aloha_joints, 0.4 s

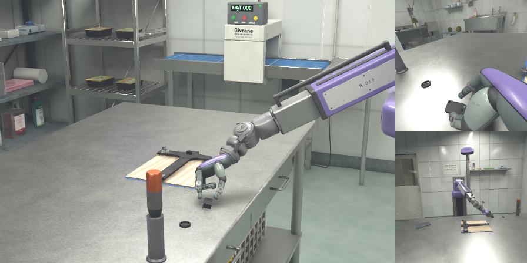R joints -22 64 104 67 -34 -29, 591 378 31, -23 66 -72, 94 33 0, 14, tips 15 24 122, 15 71 123, 6 36 87, -9 31 78, -18 32 70. Torso joints 684. Base. Camera 56 1738 652, 37 -89 -28, -92 -38 -1
[-0.391, 1.109, 0.104, 1.161, -0.602, -0.515, 0.15, 0.015, 0.024, 0.122, 0.015, 0.071, 0.123, 0.006, 0.036, 0.087, -0.009, 0.031, 0.078, -0.018, 0.032, 0.070, 0.684, 0.000, 0.000, 0.000]

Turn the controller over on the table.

[-0.393, 1.091, 0.109, 1.185, -0.593, -0.543, 0.15, 0.016, 0.023, 0.122, 0.015, 0.072, 0.123, 0.006, 0.036, 0.087, -0.009, 0.031, 0.078, -0.018, 0.032, 0.071, 0.684, 0.000, 0.000, 0.000]
